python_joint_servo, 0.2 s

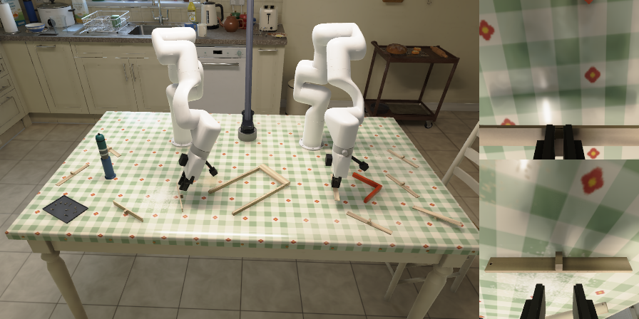R joints 31 12 -9 132 -37 44 -58, 495 -242 76, 14 -43 -89, 95 31 0, 24. L joints 28 2 -33 144 2 33 79, 454 365 72, 1 1 -100, 100 -9 1, 7. Camera 1507 12 891, -82 -3 -57, -4 100 1
right.servo_j([0.539, 0.210, -0.165, 2.300, -0.650, 0.776, -1.008])
right.gripper.move(0.024)
left.servo_j([0.487, 0.039, -0.572, 2.516, 0.034, 0.581, 1.374])
left.gripper.move(0.007)

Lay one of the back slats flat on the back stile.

left.servo_j([0.507, -0.028, -0.550, 2.515, -0.013, 0.649, 1.287])
left.gripper.move(0.000)
